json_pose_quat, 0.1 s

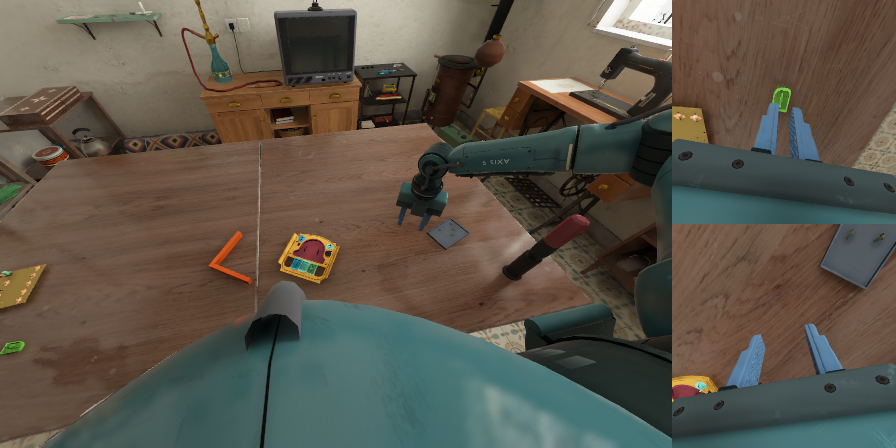R 460 -304 88, 0 0 -100, -53 -85 0, 48. L 349 684 63, 0 0 -100, -100 1 0, 14. Base. Camera 104 -15 581, 62 -12 -77, -20 -98 0
{"right": {"position": [0.460, -0.304, 0.088], "rotation": [0.001, -0.961, 0.278, 0.003], "gripper": 0.048}, "left": {"position": [0.349, 0.684, 0.063], "rotation": [0.001, -0.702, 0.712, 0.000], "gripper": 0.014}, "base": [0.000, 0.000, 0.000]}

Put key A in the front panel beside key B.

{"left": {"position": [0.352, 0.688, 0.044], "rotation": [0.000, -0.706, 0.708, 0.003]}}
